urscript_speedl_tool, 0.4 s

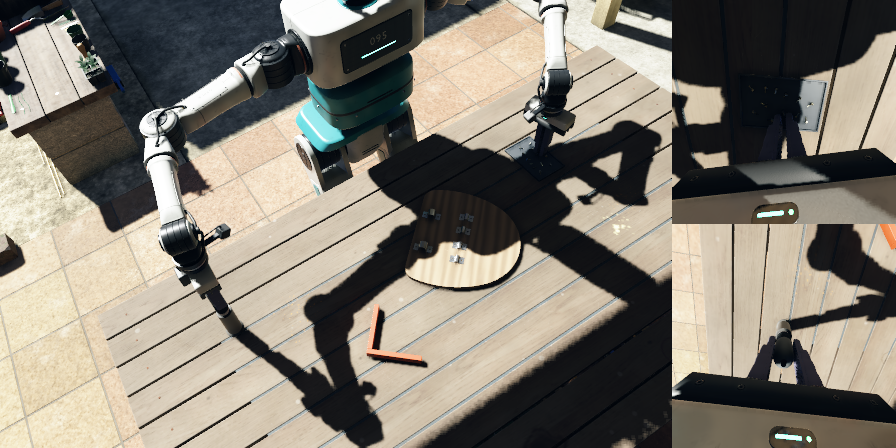R -413 1118 601, 0 100 1, 51 1 -86, 31. L 453 1269 1111, 2 100 2, -69 0 72, 8. Base. Camera 1287, -10 81 57, 99 12 0

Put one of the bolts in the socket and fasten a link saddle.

speedl(in_tool([0.000, 0.000, 0.000, 0.00, 0.00, 0.00]), a=5) # right
rq_move(212) # right
speedl(in_tool([0.002, 0.002, 0.011, 0.00, 0.00, 0.00]), a=5) # left
rq_move(237) # left
set_base([0.000, 0.000, 0.000])
